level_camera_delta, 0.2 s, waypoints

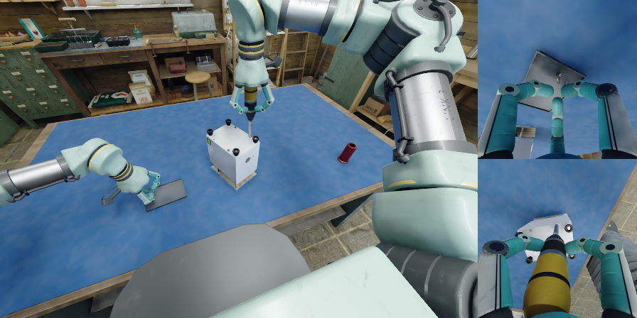R 36 269 461, 5 100 6, 7 6 -100, 31, tips 0 -30 134, 18 10 133, -16 11 131. L -325 536 332, 11 98 17, -99 10 8, 13, tips 0 15 132, 13 -8 133, -13 -7 133. Base. Head -19 47. Camera 570, 0 73 68, 100 0 0

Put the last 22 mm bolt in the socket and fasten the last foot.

R500494501500500500485t500517491i481491486m515486487 L498515501501496500501t500499500i500500500m500500499 B500500500 E501500
